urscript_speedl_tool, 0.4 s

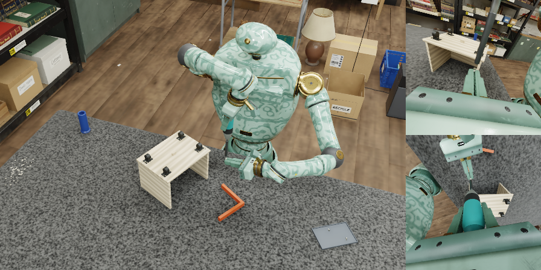R 103 957 1144, -21 97 12, -49 0 -87, 37. L 119 1142 1135, -85 24 47, 49 0 87, 2. Base. Camera 2087, 1 66 75, 100 -2 0

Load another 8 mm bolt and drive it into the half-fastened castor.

speedl(in_tool([-0.009, 0.006, -0.007, -0.18, 0.00, -0.71]), a=5) # right
rq_move(255) # right
speedl(in_tool([-0.001, -0.001, 0.001, 0.00, 0.00, 0.00]), a=5) # left
rq_move(255) # left
set_base([0.000, 0.000, 0.000])
